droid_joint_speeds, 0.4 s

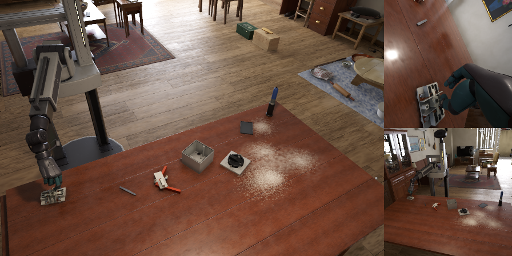R joints 20 75 56 22 -38 -60, 658 -171 844, 12 -26 -96, 93 37 1, 23, tips 17 34 118, 22 71 123, 6 73 121, -9 30 74, -17 31 65. Torso joints 678. Base. Camera 1652 -25 1919, -65 38 -66, 47 88 3

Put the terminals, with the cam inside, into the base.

[-0.07, 0.02, 0.013, -0.41, 0.00, 1.07, 0.49, -0.005, -0.055, 0.014, 0.004, 0.028, 0.002, 0.000, 0.024, 0.007, 0.000, 0.003, 0.011, -0.005, 0.001, 0.019, 0.000, 0.000, 0.000, 0.000]
